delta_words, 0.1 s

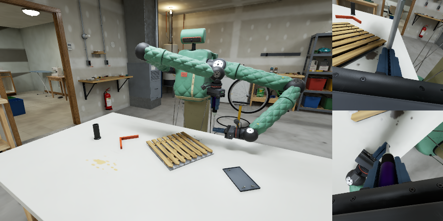R 306 293 979, 2 100 1, -45 0 89, 30. L 320 448 975, -87 6 49, 49 0 87, 2. Base. Camera 539, 0 31 95, 100 0 0

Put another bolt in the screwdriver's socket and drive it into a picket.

R down 2 tipaway 0 close 10 L up 1 tipaway 0 open 2 B500500500
